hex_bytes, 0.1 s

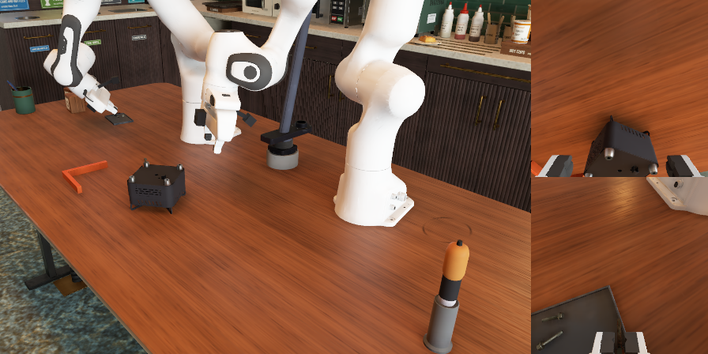R -567 550 1736, 69 71 14, 23 -2 -97, 8. L -133 454 1167, -16 99 -6, 35 0 -94, 80. Camera 1368, 1 43 90, 100 -1 0

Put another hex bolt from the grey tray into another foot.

7F88D77497DC7D5751EE7800800800800800800010
